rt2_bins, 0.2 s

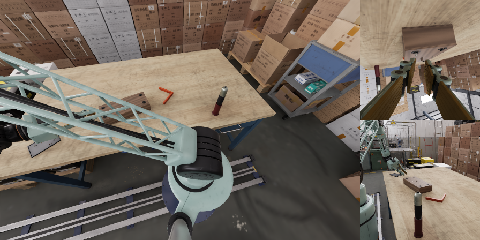R 673 49 108, -29 -89 -36, 87 -40 28, 22. Base. Camera 17 148 668, 29 -49 -82, -86 -51 0

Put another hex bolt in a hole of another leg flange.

0 139 144 130 143 81 101 223 128 128 128
